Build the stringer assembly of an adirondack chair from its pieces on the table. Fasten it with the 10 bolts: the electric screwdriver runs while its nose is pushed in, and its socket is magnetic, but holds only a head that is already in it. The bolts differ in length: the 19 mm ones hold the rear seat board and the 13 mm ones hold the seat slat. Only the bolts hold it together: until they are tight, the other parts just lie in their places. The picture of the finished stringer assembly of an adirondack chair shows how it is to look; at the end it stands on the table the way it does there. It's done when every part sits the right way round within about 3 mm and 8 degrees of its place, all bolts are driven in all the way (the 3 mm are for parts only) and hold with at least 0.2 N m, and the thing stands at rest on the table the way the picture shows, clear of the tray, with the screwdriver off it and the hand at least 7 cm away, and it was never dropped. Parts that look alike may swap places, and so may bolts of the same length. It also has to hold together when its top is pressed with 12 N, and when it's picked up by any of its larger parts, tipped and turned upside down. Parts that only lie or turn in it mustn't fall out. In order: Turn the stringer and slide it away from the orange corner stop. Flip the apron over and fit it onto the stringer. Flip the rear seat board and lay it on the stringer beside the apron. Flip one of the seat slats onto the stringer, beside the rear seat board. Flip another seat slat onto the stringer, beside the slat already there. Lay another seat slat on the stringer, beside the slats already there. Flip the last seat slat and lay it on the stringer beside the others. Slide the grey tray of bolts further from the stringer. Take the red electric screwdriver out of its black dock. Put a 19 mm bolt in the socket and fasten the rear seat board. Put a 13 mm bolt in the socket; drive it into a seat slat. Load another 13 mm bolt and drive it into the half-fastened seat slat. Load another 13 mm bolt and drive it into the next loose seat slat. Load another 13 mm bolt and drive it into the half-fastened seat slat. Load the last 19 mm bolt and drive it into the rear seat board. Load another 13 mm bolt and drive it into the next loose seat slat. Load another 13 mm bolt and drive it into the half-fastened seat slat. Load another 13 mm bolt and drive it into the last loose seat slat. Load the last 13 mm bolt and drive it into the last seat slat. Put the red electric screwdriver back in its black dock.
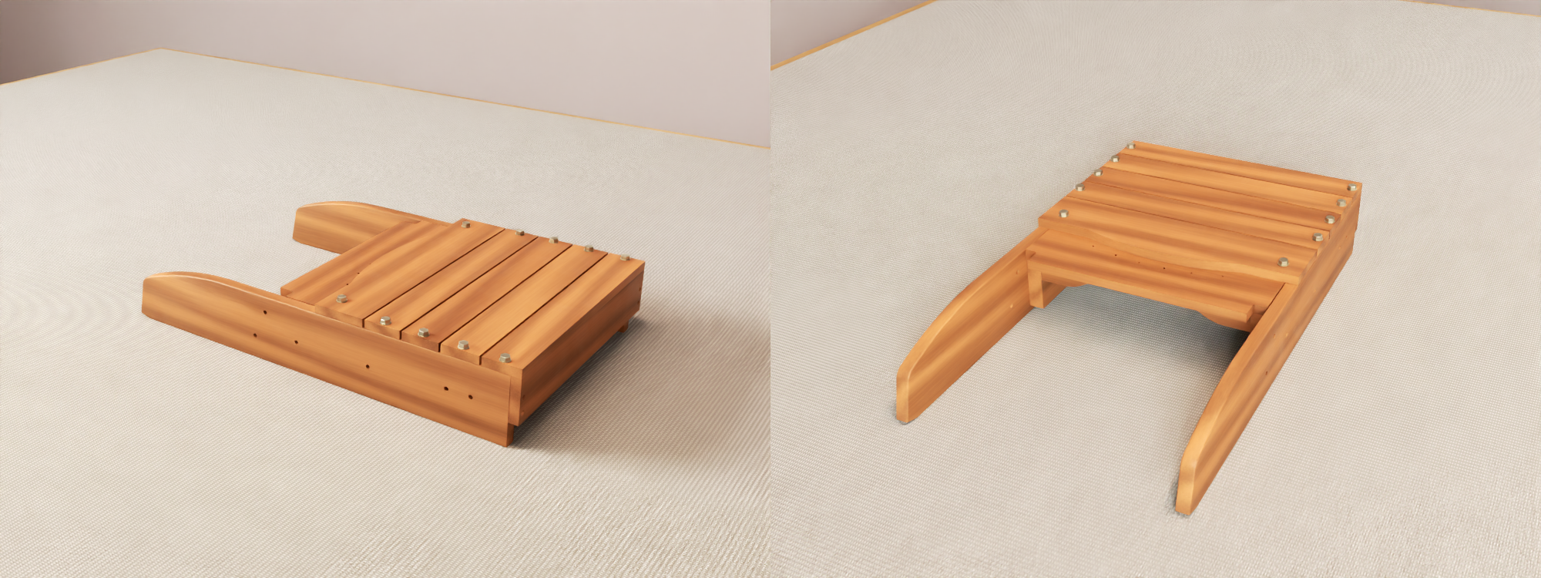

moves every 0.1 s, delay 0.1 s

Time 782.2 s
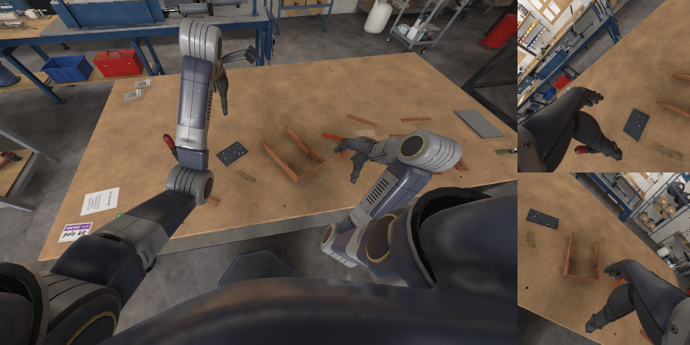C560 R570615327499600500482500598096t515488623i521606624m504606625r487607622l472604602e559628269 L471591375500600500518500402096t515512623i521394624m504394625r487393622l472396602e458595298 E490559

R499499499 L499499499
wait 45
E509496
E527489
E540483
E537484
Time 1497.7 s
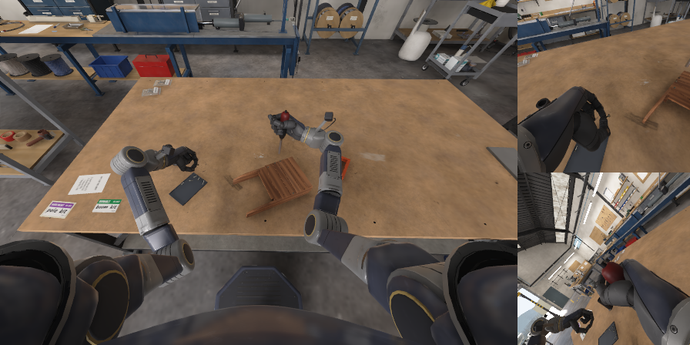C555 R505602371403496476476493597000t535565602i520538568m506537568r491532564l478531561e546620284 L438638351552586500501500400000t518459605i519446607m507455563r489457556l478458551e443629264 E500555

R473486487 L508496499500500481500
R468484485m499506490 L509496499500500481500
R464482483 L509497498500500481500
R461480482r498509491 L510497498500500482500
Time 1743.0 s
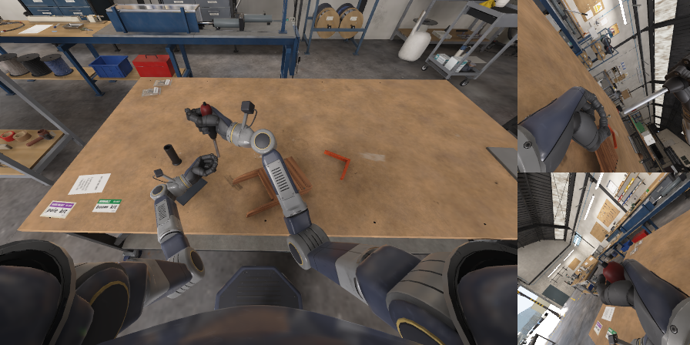C555 R446580347403498476476495597000t535565602i520539567m505538567r490533563l478531560e534623274 L461633352598482501501500400000t518459606i519447607m507455563r490457556l478458551e450631259 E500555

R496503498
R497501498
R499501499i500507490
R500500499
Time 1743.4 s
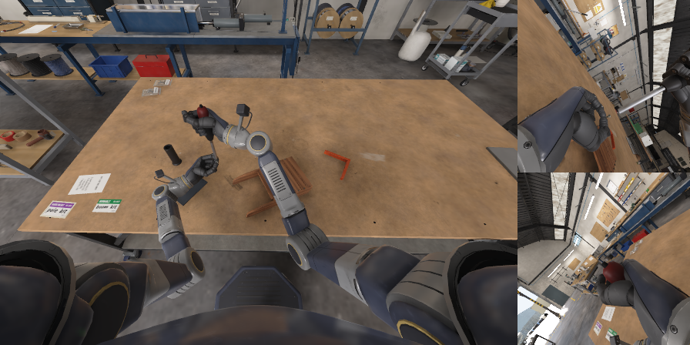C555 R444582347403498476476495597000t535565602i520539567m505538567r490533563l478531560e533623274 L461633352598480501501500400000t518459606i519447607m507455563r490457556l478458551e450631259 E500555

R501499499
hold
Rr500509492
Li501505498
Rm500506491 Lt501491495i501509495m500500501r500500501
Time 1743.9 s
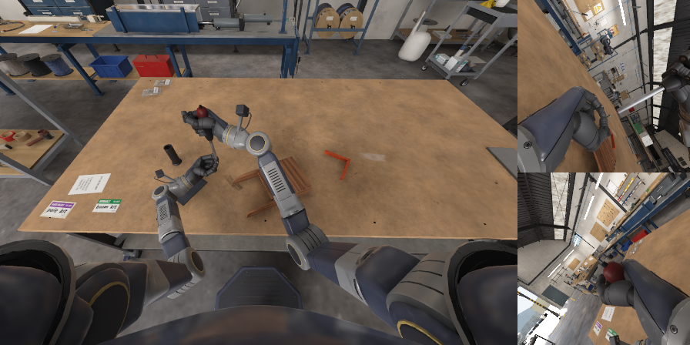C555 R444582347403498476476495597000t534565602i520539567m505538567r491533563l478531560e533623274 L461633352598480501501500400000t518459606i519447607m507455563r490457556l478458551e450631259 E500555

Ri501507490 Lt502485491i502514491
Lt502484490i502514490
Li503515490
Rr499509492 Li503515489m500500499r500500499
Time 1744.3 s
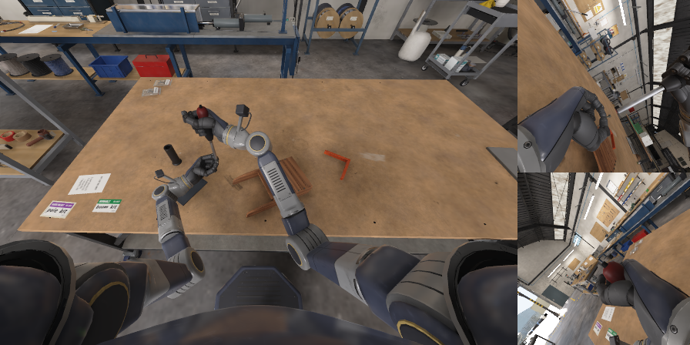C555 R444582347403498476476495597000t534565602i520539567m505538567r491533563l478531560e533623274 L461633352598480501501500400000t518459606i520447608m507455564r490457557l478458551e450631259 E500555

Rt500503497
Re507499505 Lt503484489
hold
hold
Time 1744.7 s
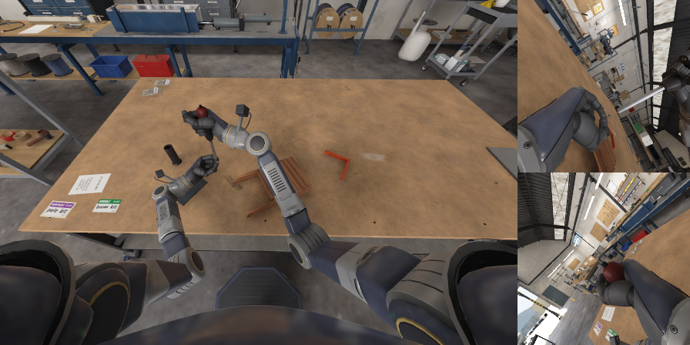C555 R444582347403498476476495597000t535566601i520539567m505538567r491533563l478531560e535623275 L461633352598480501501500400000t517459606i519447608m507455563r490457556l478458551e450631259 E500555

Rt499502499r498508492
Ri501507490m501507491
hold
hold
Rt499502499
hold
Rt499502500m500506491r499509492
hold
hold
Rm499507491
hold
Rt499503498
hold
hold
Rl500511488
hold
hold
Rt499503497
hold
Rr500509492
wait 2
Rt499502499
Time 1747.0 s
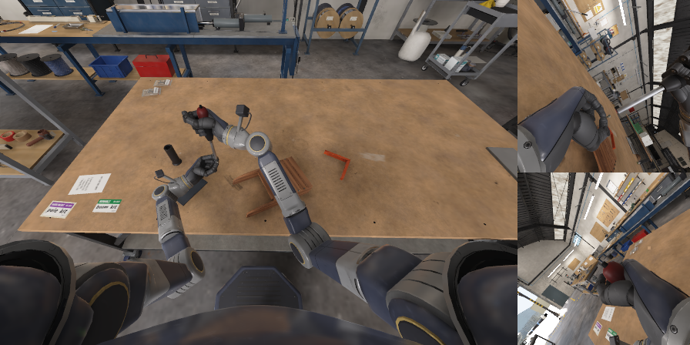C555 R444582347403498476476495597000t534566601i520539567m505538567r491533563l478531560e535623275 L461634352598480501501500400000t517459606i519447608m507455563r490457556l478458551e450631259 E500555

R501501499r499509492
R502503499m500506491
R503505499l499510488
R503506499
R502506499
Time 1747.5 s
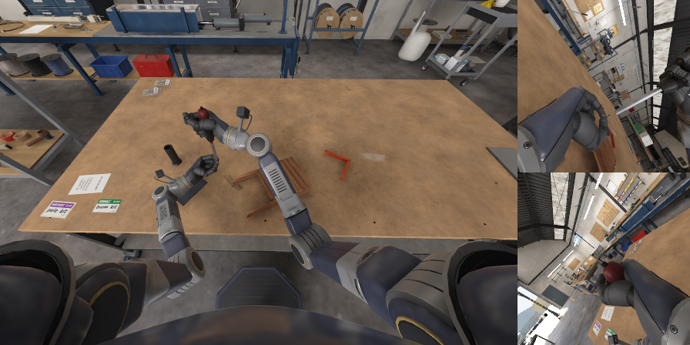C555 R444584347403498476476495597000t534566601i520539567m505538567r491533563l478531560e536624274 L461634352598480501501500400000t517459606i519447608m507455563r490457556l478458551e450631259 E500555

R502504499r498509492
R502503498
R501502498t499502499
R500502499
